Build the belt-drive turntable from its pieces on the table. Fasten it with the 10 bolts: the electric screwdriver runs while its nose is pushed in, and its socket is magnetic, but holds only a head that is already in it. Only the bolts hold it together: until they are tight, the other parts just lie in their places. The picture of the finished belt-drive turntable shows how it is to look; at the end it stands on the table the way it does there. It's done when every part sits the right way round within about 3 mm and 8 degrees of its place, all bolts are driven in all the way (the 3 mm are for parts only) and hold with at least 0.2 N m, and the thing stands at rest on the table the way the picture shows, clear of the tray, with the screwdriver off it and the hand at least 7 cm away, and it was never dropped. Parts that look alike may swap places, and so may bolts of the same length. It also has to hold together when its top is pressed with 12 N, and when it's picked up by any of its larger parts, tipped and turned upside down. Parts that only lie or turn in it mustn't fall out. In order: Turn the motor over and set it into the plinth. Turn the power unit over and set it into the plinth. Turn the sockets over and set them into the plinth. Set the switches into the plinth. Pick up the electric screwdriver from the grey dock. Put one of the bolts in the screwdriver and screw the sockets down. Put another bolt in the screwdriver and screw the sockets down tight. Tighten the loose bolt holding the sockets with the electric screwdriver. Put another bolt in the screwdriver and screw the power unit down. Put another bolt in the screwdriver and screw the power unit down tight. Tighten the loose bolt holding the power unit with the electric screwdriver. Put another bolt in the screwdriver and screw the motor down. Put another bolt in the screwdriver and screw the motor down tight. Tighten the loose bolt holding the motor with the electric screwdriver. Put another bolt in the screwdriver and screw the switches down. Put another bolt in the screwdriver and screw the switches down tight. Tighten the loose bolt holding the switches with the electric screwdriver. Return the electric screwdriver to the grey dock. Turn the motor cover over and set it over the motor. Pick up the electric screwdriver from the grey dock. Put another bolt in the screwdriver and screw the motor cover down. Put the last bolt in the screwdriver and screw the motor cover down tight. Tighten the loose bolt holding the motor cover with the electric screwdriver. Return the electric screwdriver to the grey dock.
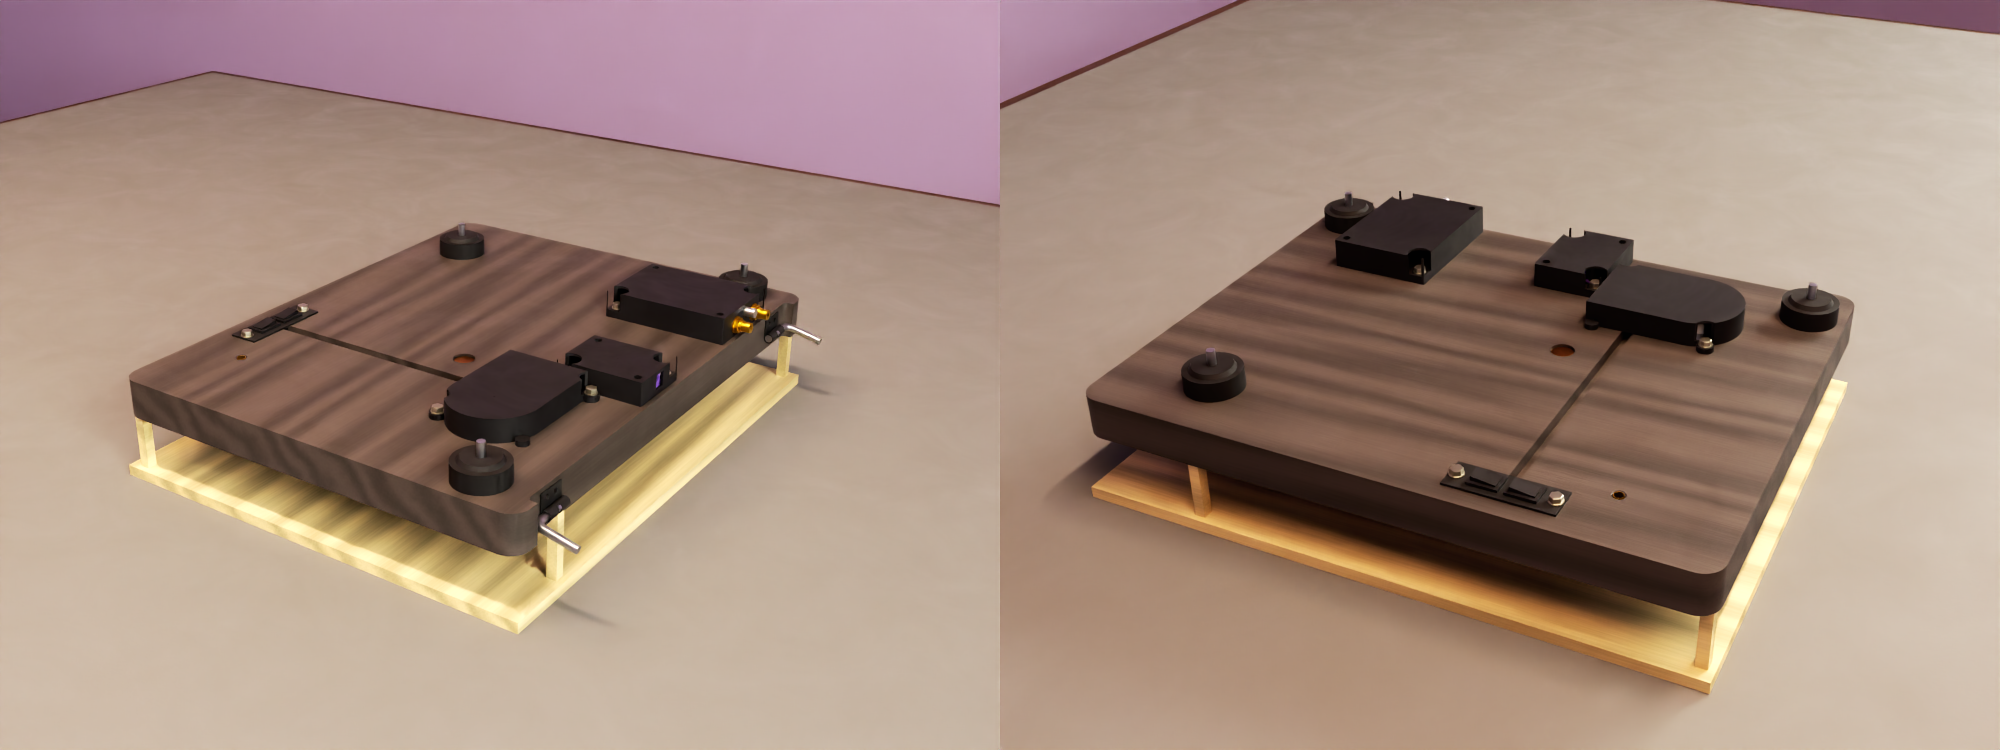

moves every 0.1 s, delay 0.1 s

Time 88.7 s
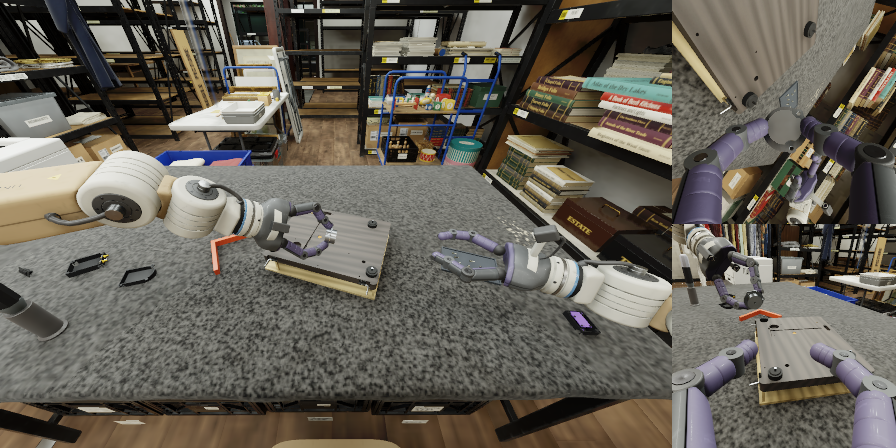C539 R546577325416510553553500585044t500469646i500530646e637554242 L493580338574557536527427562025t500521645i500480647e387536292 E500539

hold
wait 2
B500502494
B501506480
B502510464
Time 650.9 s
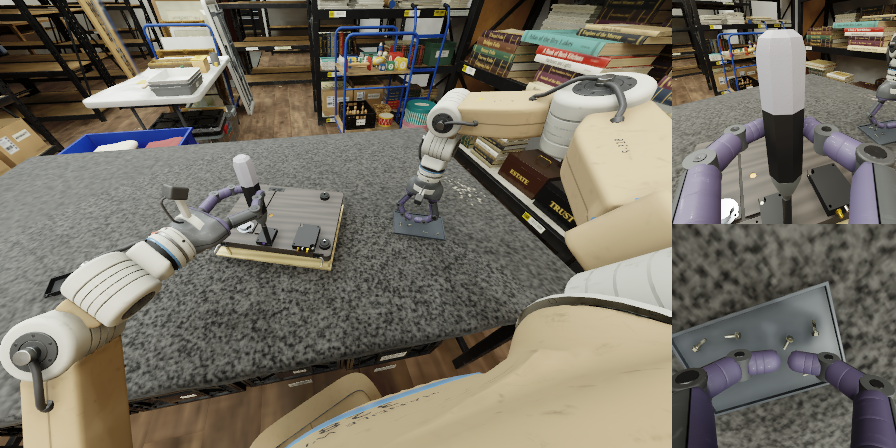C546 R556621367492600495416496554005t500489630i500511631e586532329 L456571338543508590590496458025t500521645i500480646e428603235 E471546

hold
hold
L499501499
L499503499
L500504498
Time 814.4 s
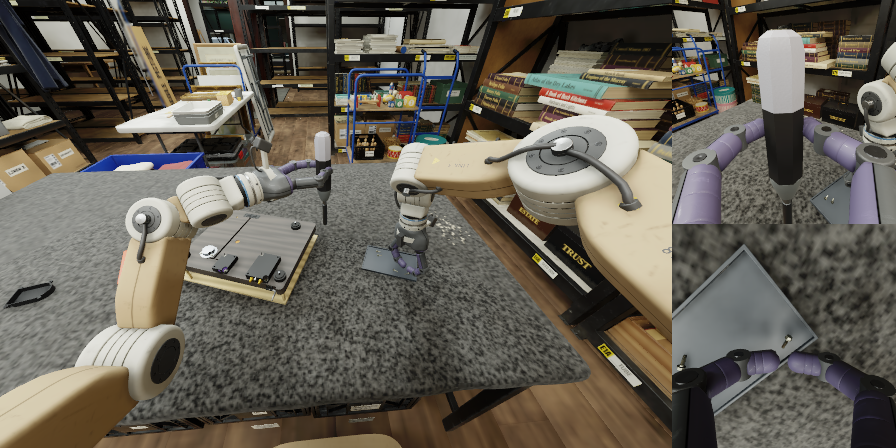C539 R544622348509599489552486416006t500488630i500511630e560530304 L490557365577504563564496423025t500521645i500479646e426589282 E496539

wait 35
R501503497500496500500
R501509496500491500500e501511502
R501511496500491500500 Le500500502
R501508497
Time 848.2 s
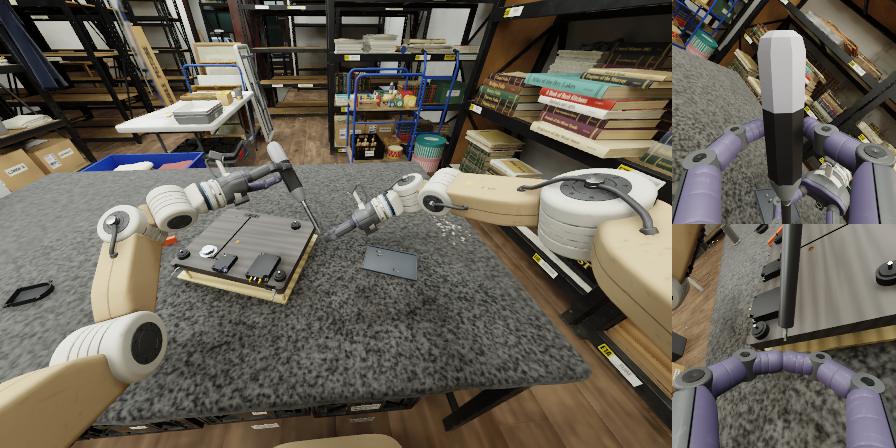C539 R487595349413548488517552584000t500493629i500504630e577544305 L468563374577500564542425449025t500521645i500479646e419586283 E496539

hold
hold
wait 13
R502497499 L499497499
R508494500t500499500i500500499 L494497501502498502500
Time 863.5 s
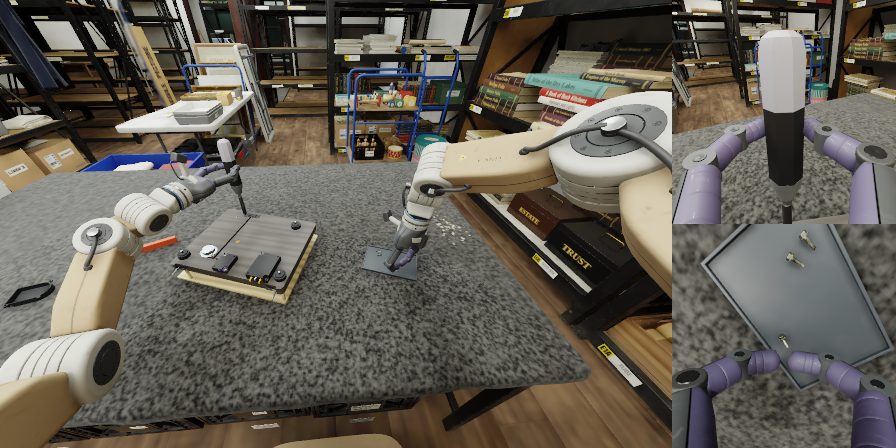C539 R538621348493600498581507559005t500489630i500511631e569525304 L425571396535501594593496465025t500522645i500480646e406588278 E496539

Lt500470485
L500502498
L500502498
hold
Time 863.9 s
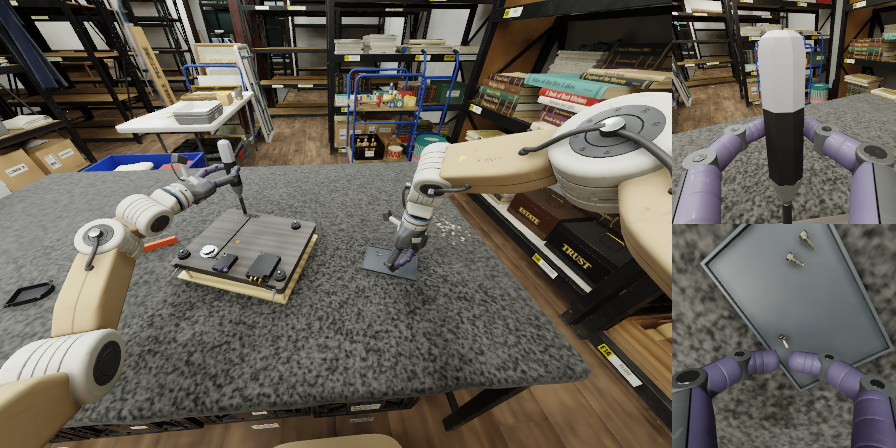C539 R538621348493600498581507559005t500489630i500511631e569525304 L425572396535501594593496465025t500521645i500480646e406589278 E496539

L501502499
hold
hold
L501502498
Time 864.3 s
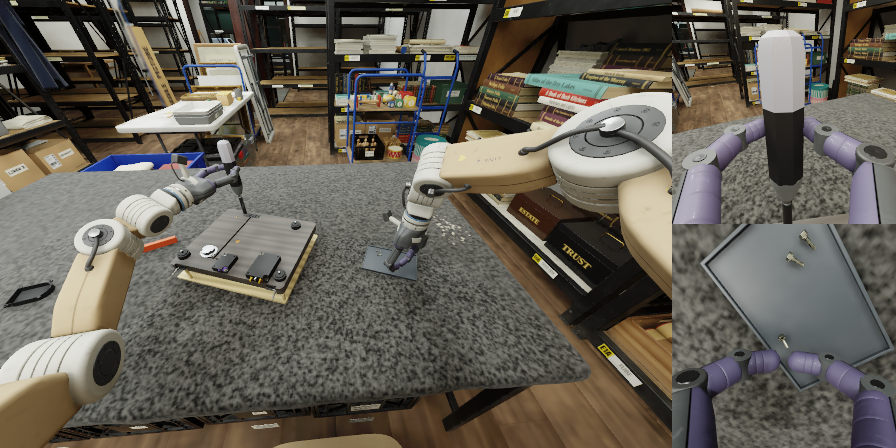C539 R538621348493600498581507559005t500489630i500511631e569525304 L425572396535501594593496465025t500521645i500480646e406589279 E496539

hold
hold
hold
L501502499
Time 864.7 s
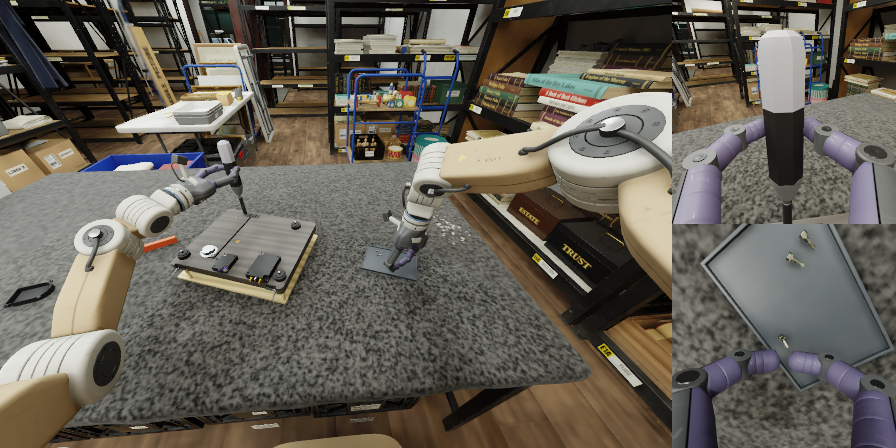C539 R538621348493600498581507559005t500489630i500511631e569525304 L425572396535501594593496465025t500521645i500480646e406589278 E496539

hold
hold
hold
hold
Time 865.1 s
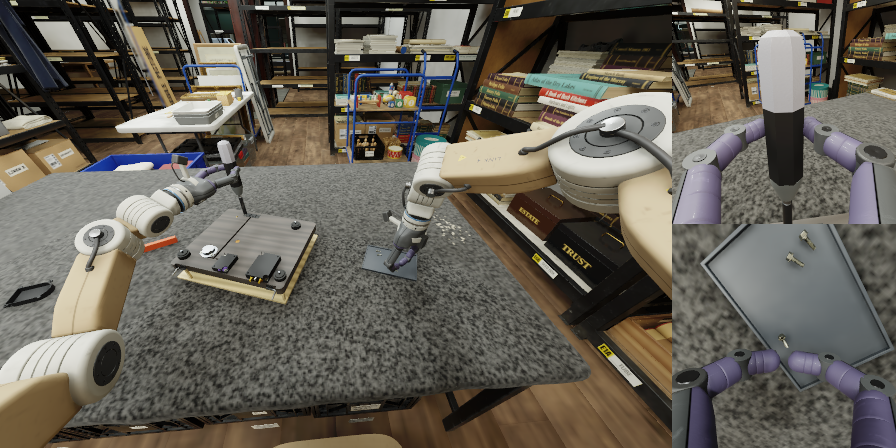C539 R538621348493600498581507559005t500489630i500511631e569525304 L425572396535501594593496465025t500521645i500480646e406589278 E496539

hold
hold
hold
hold
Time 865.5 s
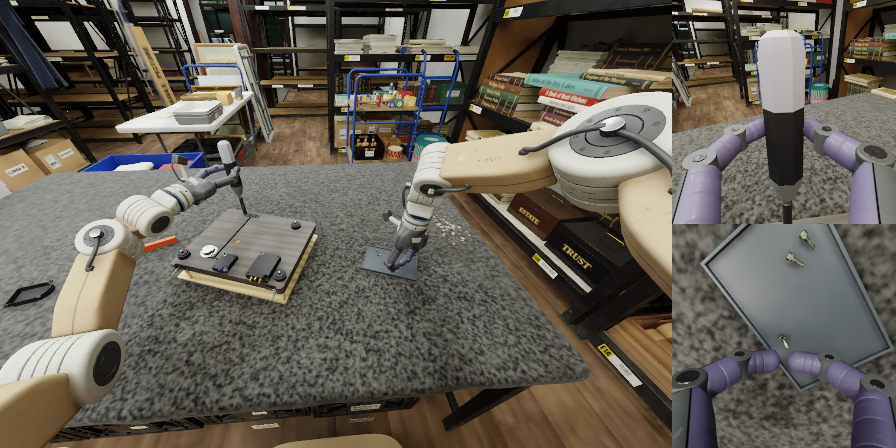C539 R538621348493600498581507559005t500489630i500511631e569525304 L425572396535501594593496465025t500521645i500480646e406589278 E496539

hold
hold
hold
hold
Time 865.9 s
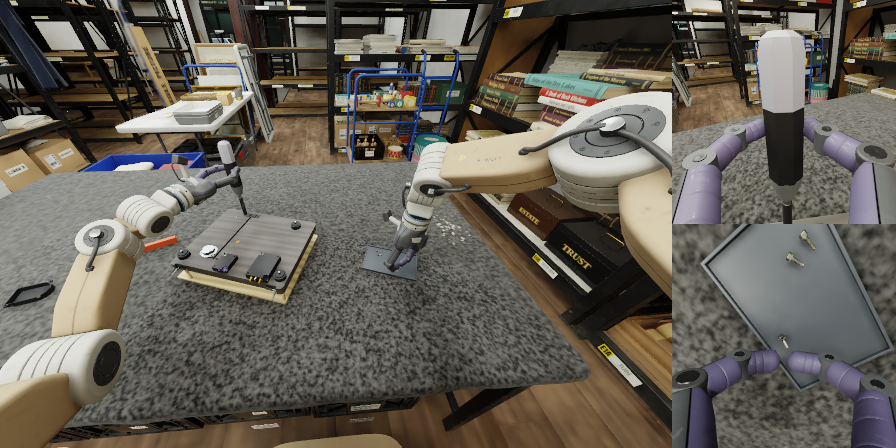C539 R538621348493600498581507559005t500489630i500511631e569525304 L425572396535501594593496465025t500521645i500480646e406589278 E496539

hold
hold
hold
hold
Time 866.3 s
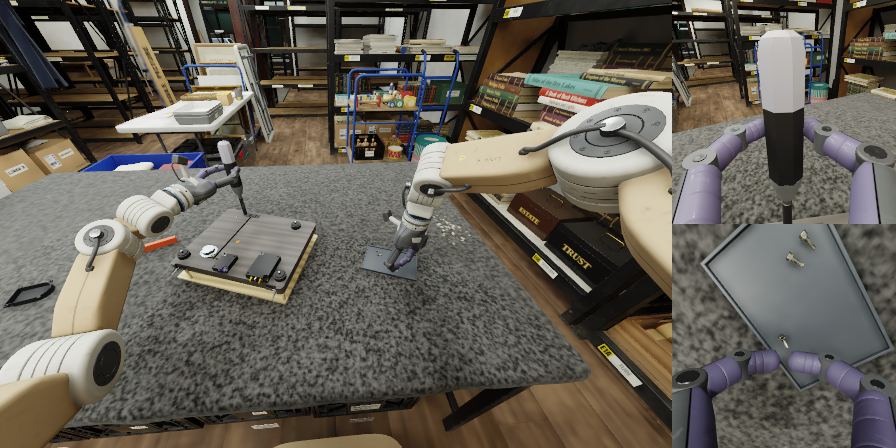C539 R538621348493600498581507559005t500489630i500511631e569525304 L425572396535501594593496465025t500521645i500480646e406589278 E496539

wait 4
L501495498
L500488498
L500480499
L500471499
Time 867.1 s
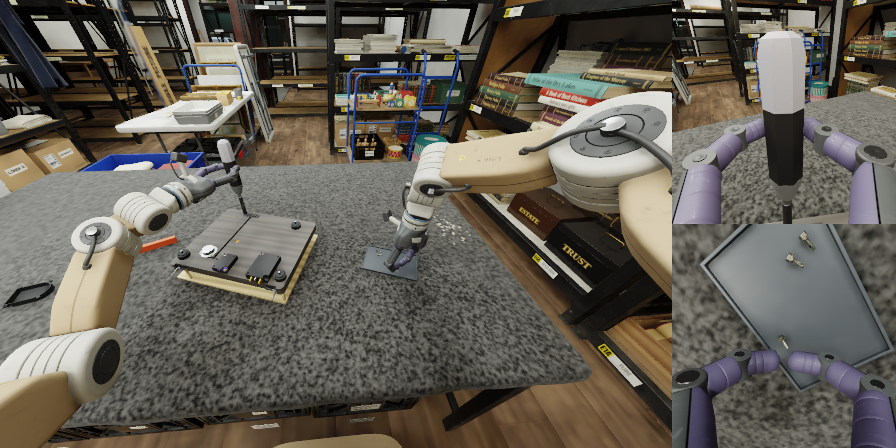C540 R538621348493600497581507559005t500489630i500511631e569525303 L425570396535502593593496465025t500521645i500480646e406588278 E496539

L501479498
hold
hold
hold
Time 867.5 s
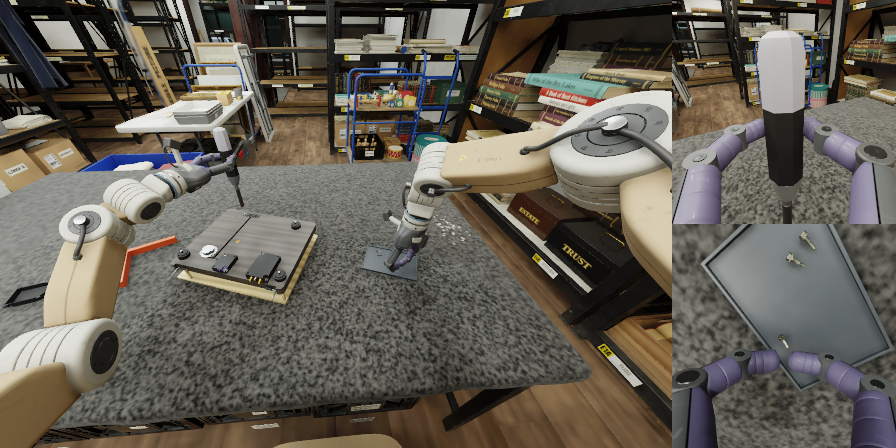C539 R538621348493600498581507559005t500489630i500511631e569525303 L425564396535502593593496465025t500521645i500480646e405585280 E496539

hold
L501497498
hold
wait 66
R501503499500501500500
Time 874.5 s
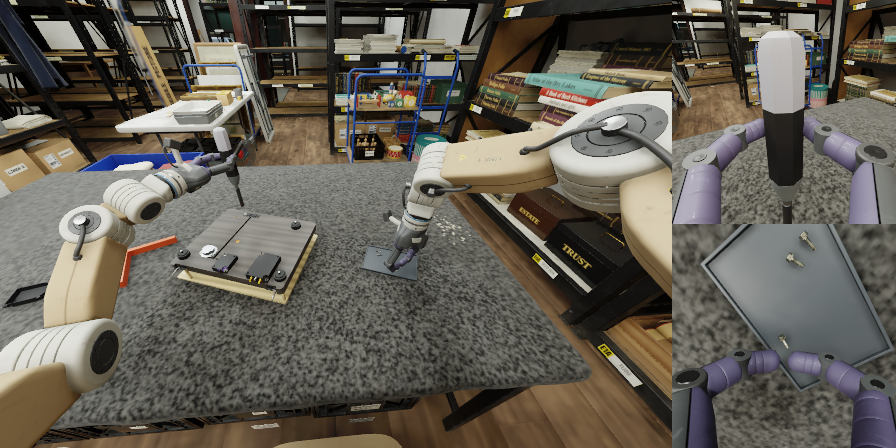C539 R538621348493600498581507559005t500489630i500511631e569525303 L425564396535502593593496465025t500521645i500480646e405585280 E496539

R501509499500502500500e498515504
R501511499
R501509499
R501505498
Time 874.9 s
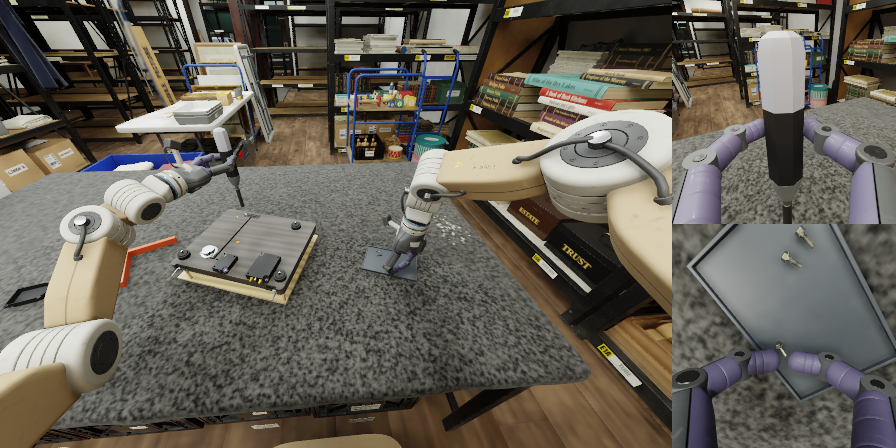C539 R538625348493600497582507557005t500489630i500511631e569529304 L425564396535502593593496465025t500521645i500480646e405586280 E496539

hold
hold
Li500543475
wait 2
Rt500506500i500495500
hold
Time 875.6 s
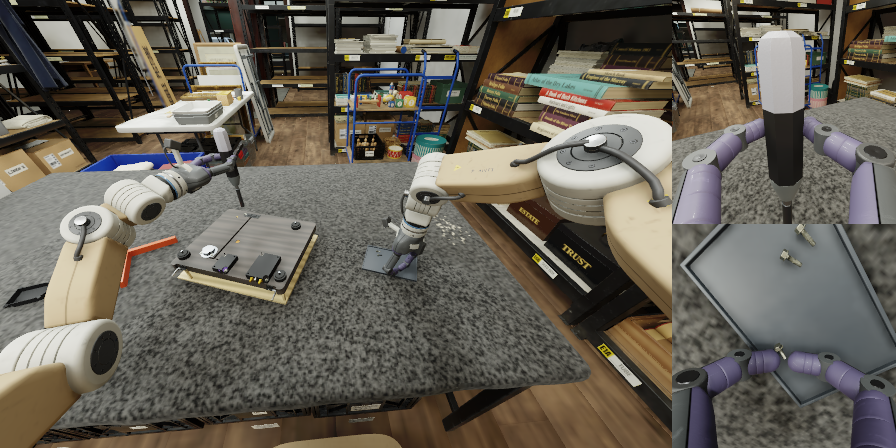C539 R538626348493600498582507557005t500489630i500511630e569530305 L425564396535502593593496465025t500521645i500480646e405586280 E496539

Rt500505500i500495500
Rt500500499i500498499
Rt500502498i500496498
Ri500495497
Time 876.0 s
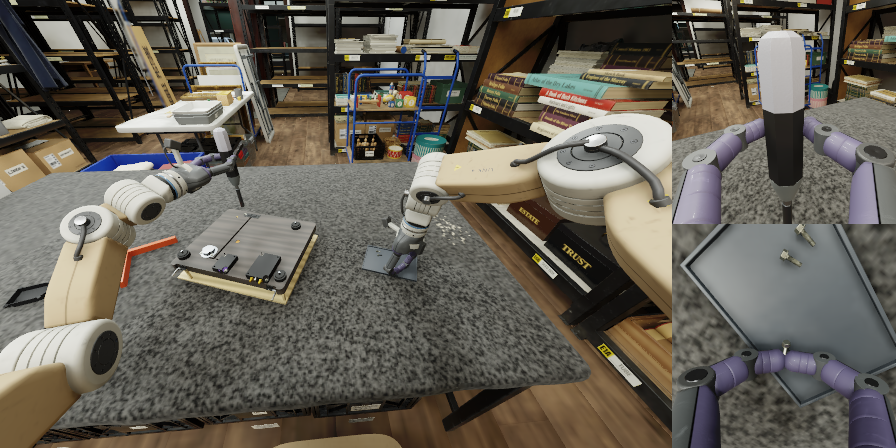C539 R538626348493600498582507557000t500493631i500507631e569530305 L425564396535502593593496465025t500521645i500480646e405586280 E496539

Rt500503498
hold
hold
Lt500469484
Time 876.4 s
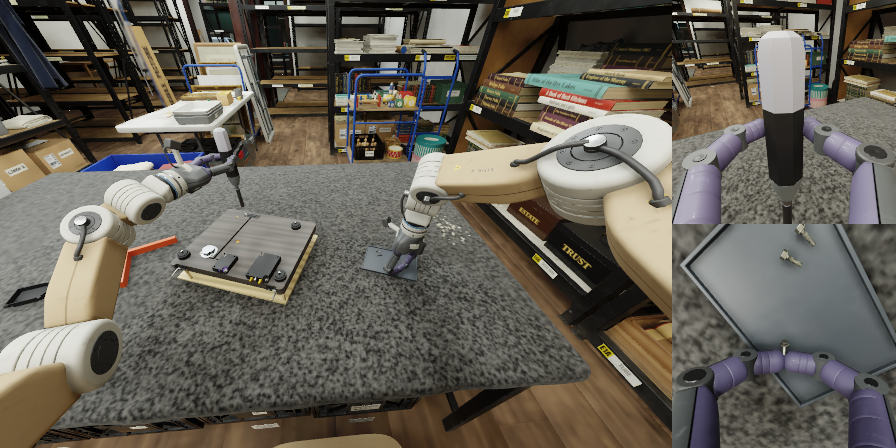C539 R538626348493600498582507557000t500493630i500507631e569530305 L425564396535502593593496465025t500521645i500480646e405586280 E496539

hold
R501497499 Lt500470485
R501495499
R501494501503501499500
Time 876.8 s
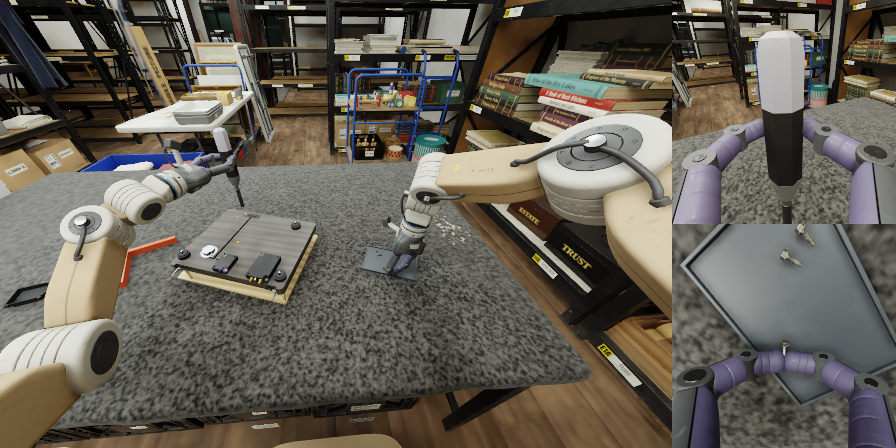C539 R538626348493600498582507557000t500493630i500507631e569530304 L425564396535502593593496465025t500521645i500479646e405586280 E496539

R503494506507501498500
R504497509508500497500
R503501508507500497500
R501503505505500498500
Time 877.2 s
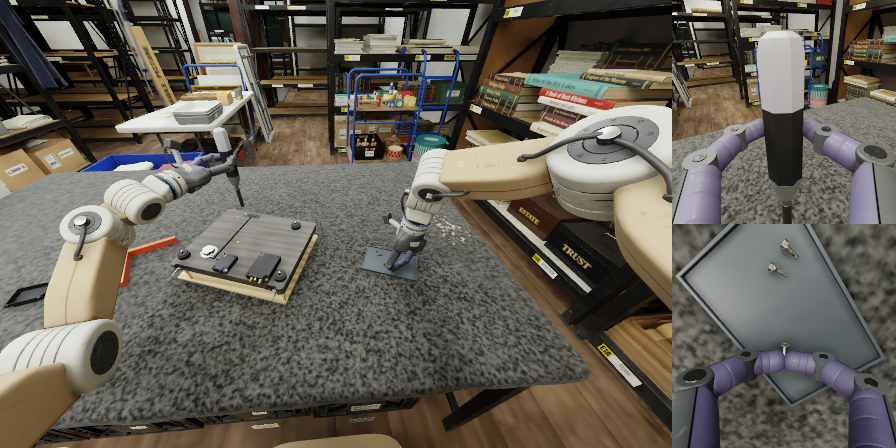C539 R539625351496600505582500557000t500493630i500507631e570528304 L425564396535502593593496465025t500521645i500479646e405586280 E496539

R501504501
R502503499
hold
hold
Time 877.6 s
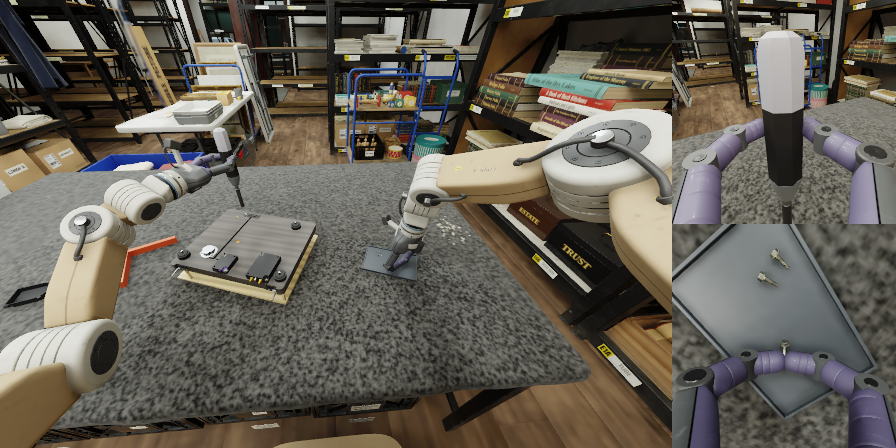C539 R540627353498600510582496557000t500493630i500507630e570529304 L425564396535502593593496465025t500521645i500479646e405586280 E496539

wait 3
Rt500502499i500497498
Rt500501500i500499500
Rt500498500i500502500
Rt500496500i500504500
hold
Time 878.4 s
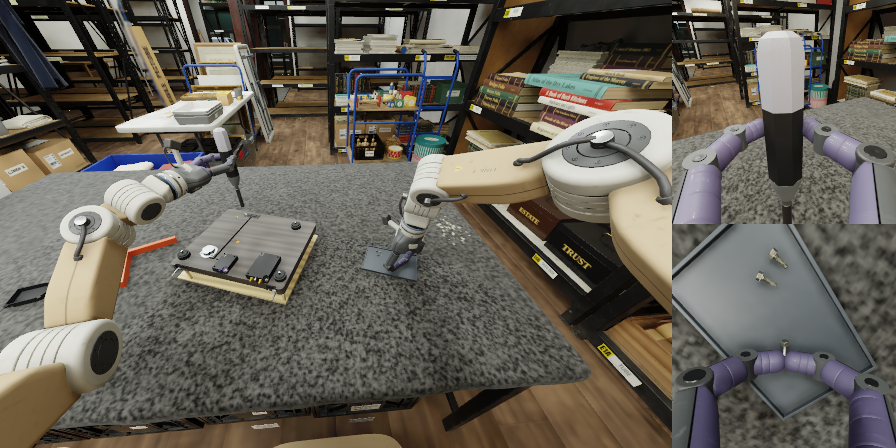C539 R540627353498600510582496557000t500493630i500508631e570529304 L425564396535502593593496465025t500521645i500479646e405586280 E496539

hold
hold
Rt500499500
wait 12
R500499499
R500498500t500501500i500499500
